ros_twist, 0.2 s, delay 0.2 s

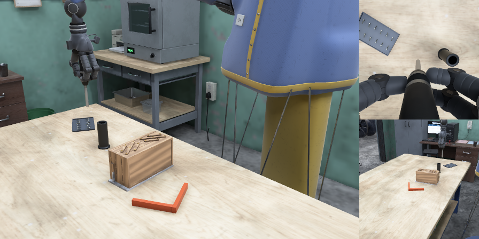R 737 -218 253, -3 0 -100, -33 94 0, 19, tips 0 -25 159, 15 18 160, -15 15 161. Base. Camera 940 1100 593, -39 -85 -37, -91 41 0

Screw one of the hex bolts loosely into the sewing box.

twist: {linear: {x: 0.050, y: -0.128, z: -0.026}, angular: {x: 0.02, y: -0.01, z: -0.71}}
gripper: {position: 0.004}
thumb: {thumb_x: 0.000, thumb_y: 0.000, thumb_z: 0.000}
index: {index_x: 0.000, index_y: 0.000, index_z: 0.000}
middle: {middle_x: 0.000, middle_y: 0.000, middle_z: 0.000}
cmd_vel: {linear: {x: 0.000, y: 0.000}, angular: {z: 0.00}}
